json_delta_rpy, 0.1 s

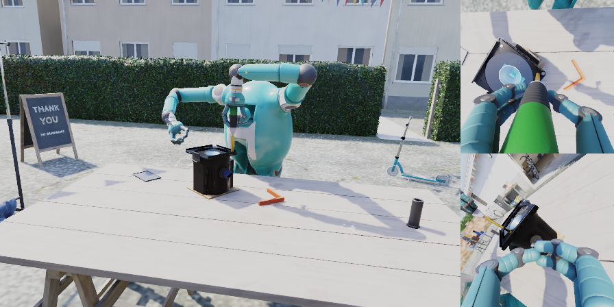R 403 -167 210, 30 86 -40, 60 -50 -62, 0, tips 0 -5 129, 12 5 130, -12 5 130. L 363 141 333, 1 -4 -100, -44 89 -4, 26, tips 0 21 144, 12 -22 146, -12 -21 146. Base. Camera 1506 1073 587, -74 -62 -26, -64 76 3

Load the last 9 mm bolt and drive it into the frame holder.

{"right": {"position": {"x": -1.8, "y": 2.4, "z": 2.6}, "rotation": {"roll": 1.8, "pitch": 2.8, "yaw": -1.1}}, "left": {"grip": 0.09}}
